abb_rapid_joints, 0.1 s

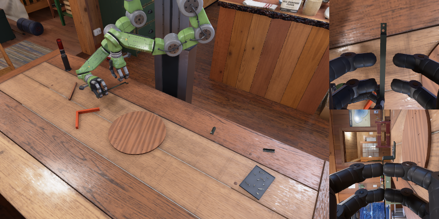R joints 29 -15 65 3 124 -126 96, 436 -120 878, 25 97 -2, 1 -3 -100, 0, tips 18 -7 130, 18 6 130, -18 6 130, -18 -7 130. L joints -51 -29 82 53 51 -136 -2, 320 -96 919, -1 0 -100, 24 97 0, 18, tips 18 17 131, 18 -17 131, -18 -17 130, -18 17 130. Torso joints 750. Base. Camera 1108 758 1710, -61 -42 -68, -56 83 0
T_ROB_R: MoveAbsJ [29.3,-14.9,65.4,3.5,124.5,-125.8,96.1], vmax, fine, tool0;
T_ROB_R: g_MoveTo 0.0;
T_ROB_R: Set_thumb [18.4,-6.6,129.7];
T_ROB_R: Set_index [18.4,5.6,129.7];
T_ROB_R: Set_middle [-18.4,5.9,129.9];
T_ROB_R: Set_ring [-18.4,-6.5,130.2];
T_ROB_L: MoveAbsJ [-50.9,-28.6,82.0,53.4,50.8,-135.8,-2.2], vmax, fine, tool0;
T_ROB_L: g_MoveTo 18.2;
T_ROB_L: Set_thumb [18.4,17.2,130.9];
T_ROB_L: Set_index [18.4,-17.0,130.7];
T_ROB_L: Set_middle [-18.4,-16.5,130.5];
T_ROB_L: Set_ring [-18.4,16.8,130.4];
Set_torso [750.1];
Set_base [0.0,0.0,0.0];

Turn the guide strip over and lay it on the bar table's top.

T_ROB_R: MoveAbsJ [29.2,-14.7,64.8,3.0,124.9,-126.0,96.4], vmax, fine, tool0;
T_ROB_R: g_MoveTo 0.3;
T_ROB_R: Set_thumb [18.4,-0.5,126.4];
T_ROB_R: Set_index [18.4,-5.7,121.9];
T_ROB_R: Set_middle [-18.4,-5.7,122.1];
T_ROB_R: Set_ring [-18.4,8.3,120.2];
T_ROB_L: MoveAbsJ [-50.9,-28.5,81.8,53.4,50.9,-135.8,-2.9], vmax, fine, tool0;
T_ROB_L: g_MoveTo 17.7;
T_ROB_L: Set_thumb [18.4,17.1,130.9];
T_ROB_L: Set_index [18.4,-16.6,130.8];
T_ROB_L: Set_middle [-18.4,-16.7,130.9];
T_ROB_L: Set_ring [-18.4,17.3,131.0];
